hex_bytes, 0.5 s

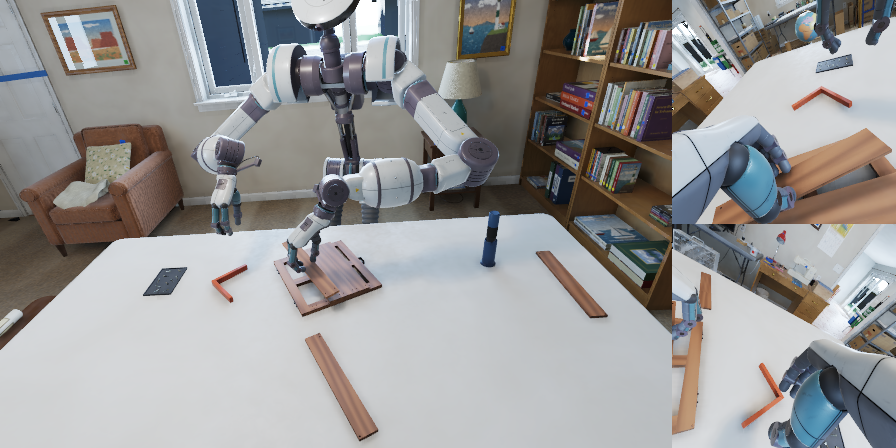R -402 584 1086, 0 100 0, -28 0 -96, 47, tips 21 24 153, 30 91 154, 6 91 154. L -149 667 967, 2 99 13, 82 -9 56, 24, tips 22 -39 152, 30 -81 153, 6 -87 154. Base. Camera 760, -4 49 87, 100 9 0

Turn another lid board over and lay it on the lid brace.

7FC8008038008008009B38008008008008008008008008008D07979CF8A46E5921EAE800800800800800800800800800800800800
